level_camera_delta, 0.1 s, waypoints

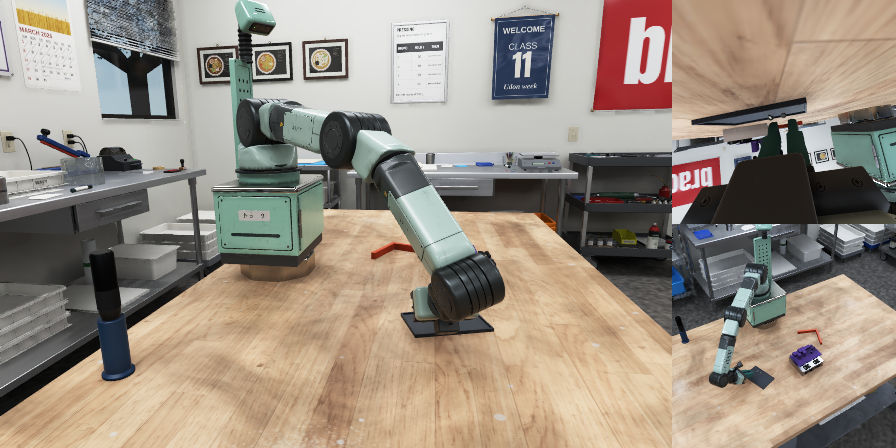R 163 335 743, -3 54 84, -100 0 -4, 12. Camera 372, 0 22 98, 100 2 0

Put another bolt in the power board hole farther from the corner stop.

R500501520500500500503
